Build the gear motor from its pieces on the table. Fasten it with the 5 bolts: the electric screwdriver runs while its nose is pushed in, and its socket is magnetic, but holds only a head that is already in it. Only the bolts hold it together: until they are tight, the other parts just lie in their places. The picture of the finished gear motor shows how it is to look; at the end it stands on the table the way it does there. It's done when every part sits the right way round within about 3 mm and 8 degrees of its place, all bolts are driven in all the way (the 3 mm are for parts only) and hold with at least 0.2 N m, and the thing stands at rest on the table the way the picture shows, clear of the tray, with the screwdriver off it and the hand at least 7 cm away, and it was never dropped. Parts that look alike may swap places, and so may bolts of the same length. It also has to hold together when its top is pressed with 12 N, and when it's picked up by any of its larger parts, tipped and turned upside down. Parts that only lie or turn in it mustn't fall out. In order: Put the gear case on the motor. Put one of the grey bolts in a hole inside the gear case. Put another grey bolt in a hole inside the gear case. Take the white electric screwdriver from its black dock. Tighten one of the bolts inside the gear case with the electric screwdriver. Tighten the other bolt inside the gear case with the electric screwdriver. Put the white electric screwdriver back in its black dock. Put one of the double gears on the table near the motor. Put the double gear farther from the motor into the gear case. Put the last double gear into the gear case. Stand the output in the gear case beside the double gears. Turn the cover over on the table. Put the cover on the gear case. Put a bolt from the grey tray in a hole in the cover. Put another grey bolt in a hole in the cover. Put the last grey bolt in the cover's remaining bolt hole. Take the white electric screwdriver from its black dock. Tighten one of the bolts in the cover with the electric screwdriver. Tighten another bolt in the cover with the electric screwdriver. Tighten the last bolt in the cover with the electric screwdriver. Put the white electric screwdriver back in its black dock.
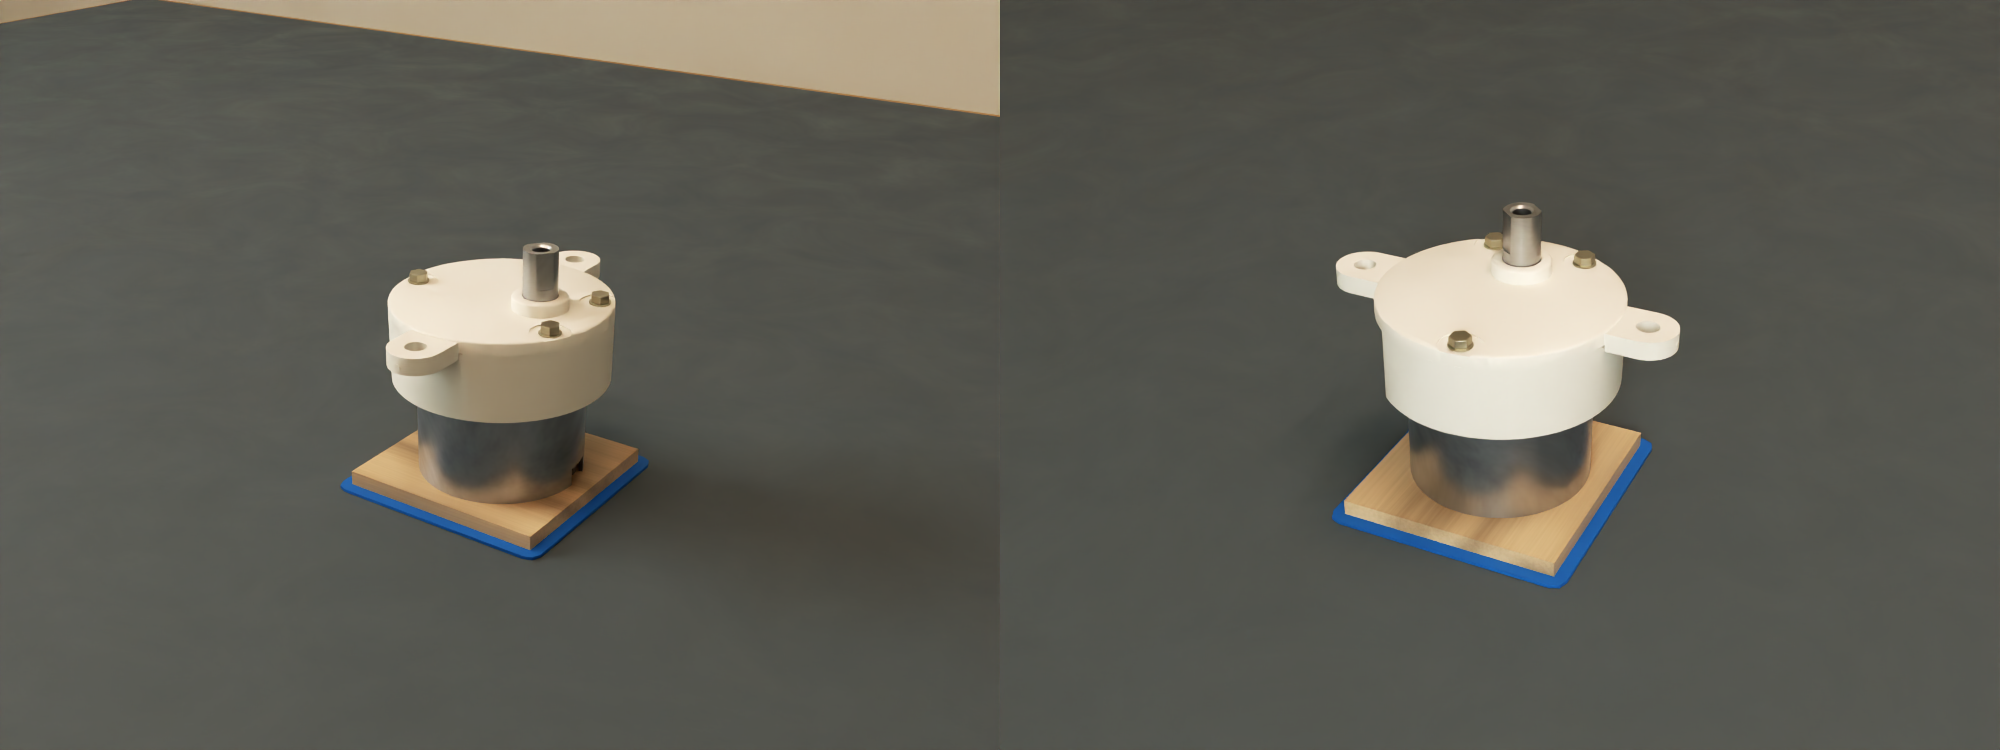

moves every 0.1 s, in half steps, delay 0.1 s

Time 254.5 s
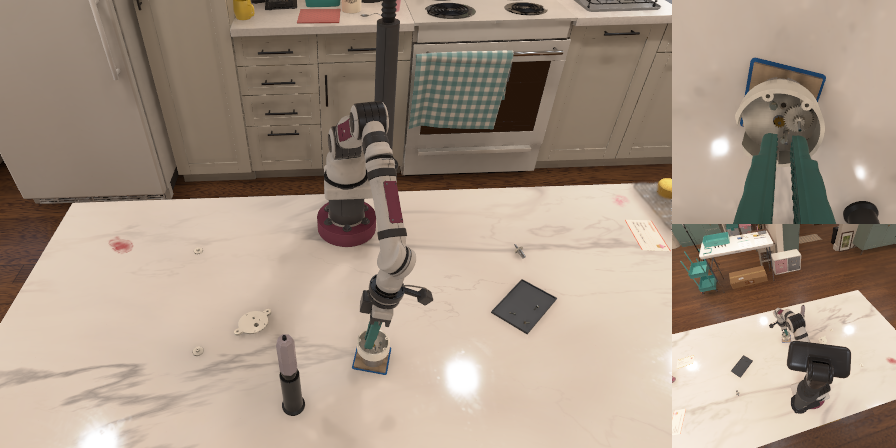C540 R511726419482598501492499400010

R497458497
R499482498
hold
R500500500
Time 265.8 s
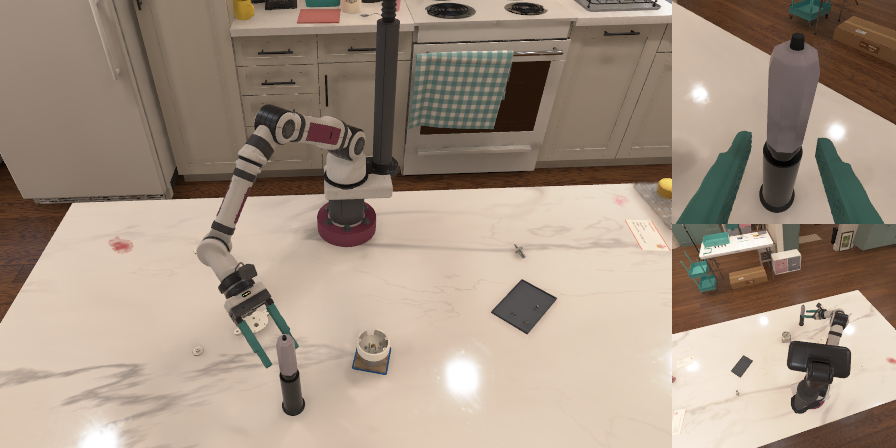C540 R470706394556550434423500436048

R527502470
R517500480
R508500488
hold
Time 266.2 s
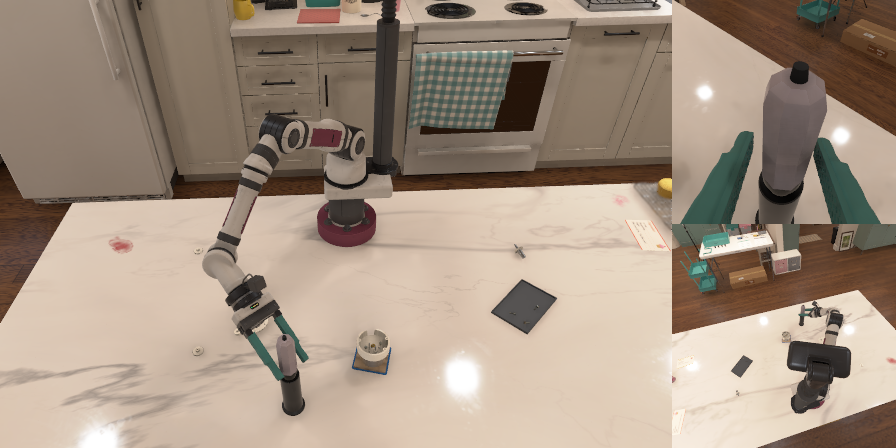C540 R474707389557551435425499434048

R500500500499500498503
hold
R500500500500500500500
R500500500500500500460
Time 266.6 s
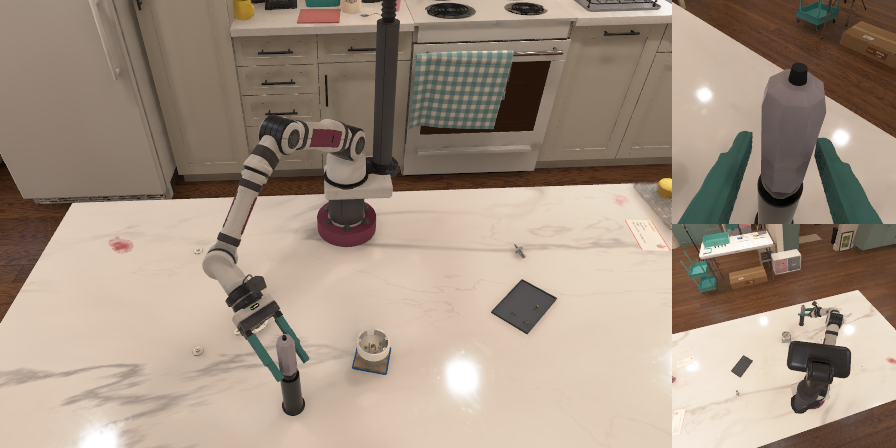C540 R474707389557550434425500434050

R500500500500500500460
R500500500500500500460
R500500500500500500468
hold
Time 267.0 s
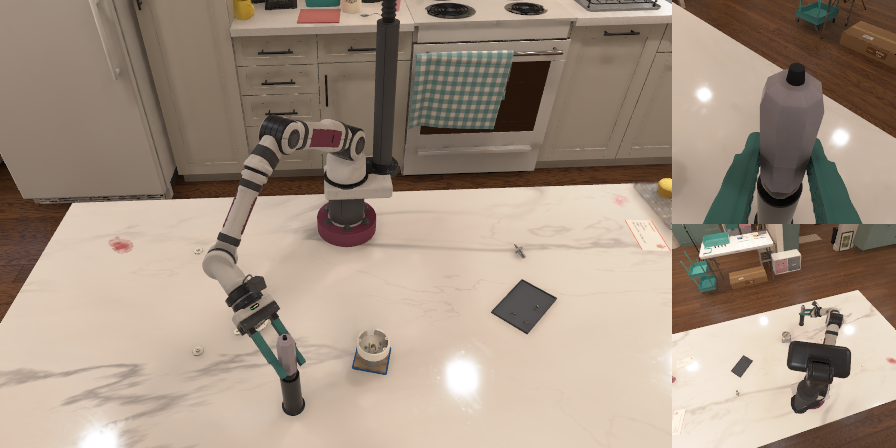C540 R474707389557550434425499434032

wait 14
R500498500
R500490500
R497466500
R494440499
R496422501
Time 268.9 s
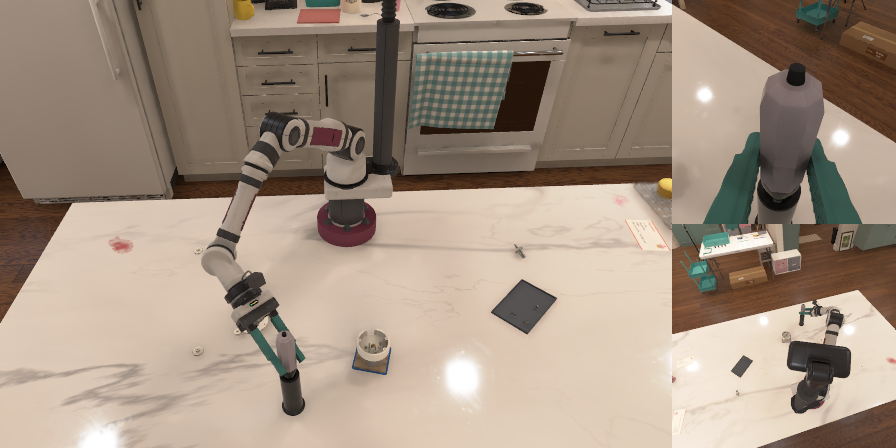C540 R474703389557550435425500434032

R500414503
R503408500
R503410497
R502428499
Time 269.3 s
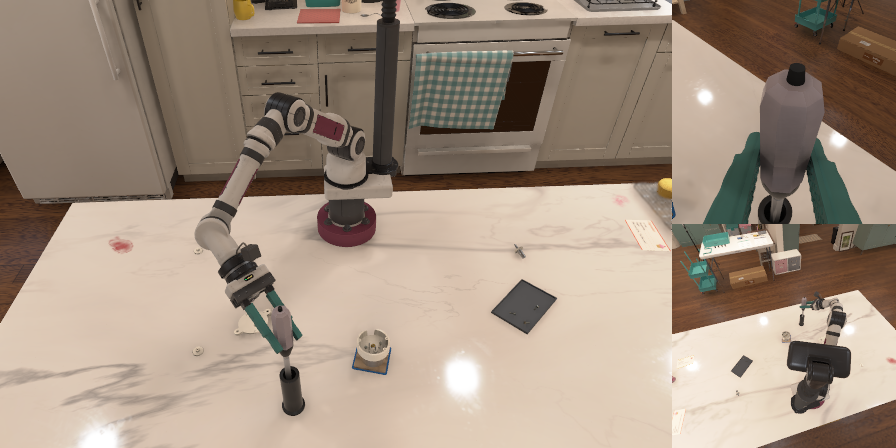C540 R474685389557550434424499434032

R498452501
R498474501
hold
hold
